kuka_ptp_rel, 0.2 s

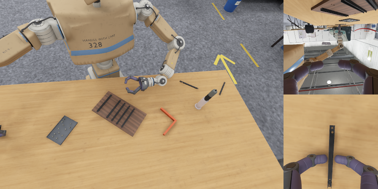R joints 92 72 -123 38 -68 25 -14, 264 -715 762, -1 0 -100, 25 97 0, 13, tips 0 -15 130, 0 15 131. L joints 59 37 -86 90 -16 49 -42, 333 10 895, -26 -97 0, 97 -26 0, 28, tips 0 22 130, 0 -22 130. Torso joints 423. Base. Camera 756 -212 1637, -38 33 -86, 49 87 12

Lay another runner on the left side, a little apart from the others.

R: GRIP(5.4)
R: SET_thumb({thumb_x 0.0, thumb_y 1.0, thumb_z 0.0})
R: SET_index({index_x 0.0, index_y -2.2, index_z 0.0})
